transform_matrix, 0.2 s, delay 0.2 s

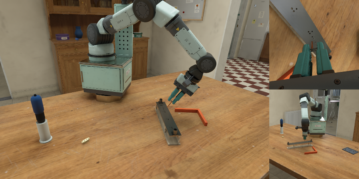R 176 401 114, -4 -51 -86, -9 -85 51, 14. Camera 911 387 472, -89 -21 -40, -24 97 2
matrix: 0.995 -0.087 -0.037 0.176 -0.094 -0.855 -0.511 0.401 0.013 0.512 -0.859 0.114; gripper: 0.014

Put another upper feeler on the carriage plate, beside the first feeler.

matrix: 0.969 0.191 0.156 0.179 0.246 -0.803 -0.542 0.395 0.022 0.564 -0.825 0.108; gripper: 0.000
